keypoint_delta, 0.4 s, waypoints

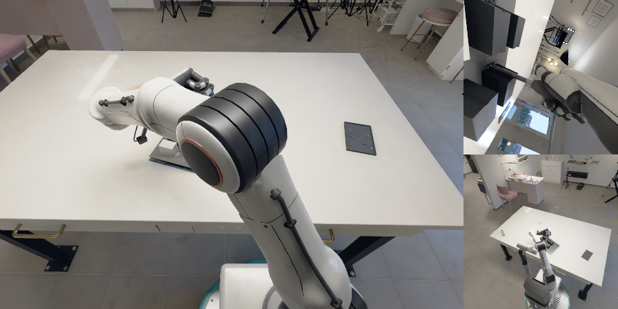R -26 427 538, 96 24 -11, 12 -2 99, 0, tips 93 135 113, 31 47 101, 8 46 82, -16 48 81, -41 57 66. Base. Head 0 50. Camera 592, 0 77 64, 100 0 0

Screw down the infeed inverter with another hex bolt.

R499501501500500501500500501t498500501i500500495m499503500r500502497l500500500 B500501500
